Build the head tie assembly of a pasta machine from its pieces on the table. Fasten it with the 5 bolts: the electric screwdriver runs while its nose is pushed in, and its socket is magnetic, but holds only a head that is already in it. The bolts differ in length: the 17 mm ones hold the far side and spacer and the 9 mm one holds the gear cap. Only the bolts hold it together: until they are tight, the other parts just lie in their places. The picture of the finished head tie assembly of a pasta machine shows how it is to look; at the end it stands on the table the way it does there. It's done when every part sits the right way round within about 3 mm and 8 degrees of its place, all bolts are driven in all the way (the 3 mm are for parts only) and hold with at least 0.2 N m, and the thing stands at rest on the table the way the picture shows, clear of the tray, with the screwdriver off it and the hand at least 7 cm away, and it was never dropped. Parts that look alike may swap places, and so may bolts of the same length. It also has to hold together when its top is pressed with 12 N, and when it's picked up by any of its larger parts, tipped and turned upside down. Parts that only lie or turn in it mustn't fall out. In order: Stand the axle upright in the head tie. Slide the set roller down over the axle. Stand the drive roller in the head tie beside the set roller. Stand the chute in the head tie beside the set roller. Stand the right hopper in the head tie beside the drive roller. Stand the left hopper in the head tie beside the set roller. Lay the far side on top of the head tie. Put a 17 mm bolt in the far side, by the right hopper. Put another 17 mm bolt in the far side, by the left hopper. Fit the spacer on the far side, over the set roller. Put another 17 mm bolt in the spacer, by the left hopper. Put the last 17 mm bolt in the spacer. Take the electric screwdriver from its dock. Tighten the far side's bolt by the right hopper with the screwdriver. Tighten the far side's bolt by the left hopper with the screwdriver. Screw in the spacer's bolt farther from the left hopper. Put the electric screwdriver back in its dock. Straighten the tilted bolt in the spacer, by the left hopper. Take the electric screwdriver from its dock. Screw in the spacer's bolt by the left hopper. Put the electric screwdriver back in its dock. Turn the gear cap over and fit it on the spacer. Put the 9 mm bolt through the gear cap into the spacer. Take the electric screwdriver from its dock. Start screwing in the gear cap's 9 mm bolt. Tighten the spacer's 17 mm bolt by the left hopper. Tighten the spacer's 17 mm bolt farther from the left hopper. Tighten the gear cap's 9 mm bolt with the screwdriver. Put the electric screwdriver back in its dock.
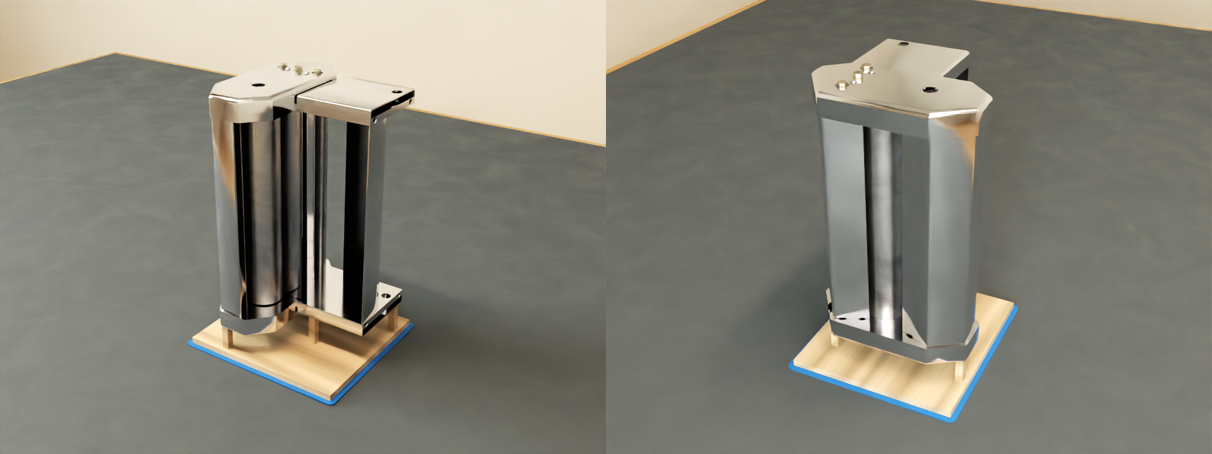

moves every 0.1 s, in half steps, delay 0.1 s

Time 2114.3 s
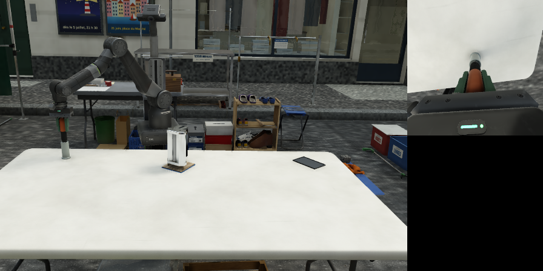C518 R317648720501600501400501503030e384539760

hold
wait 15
R502500500500500500519
hold
hold
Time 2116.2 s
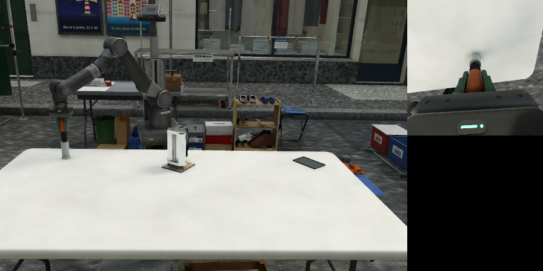C518 R317648720501600501400501503040e384539760

hold
R502496502
R500480502
R500462502
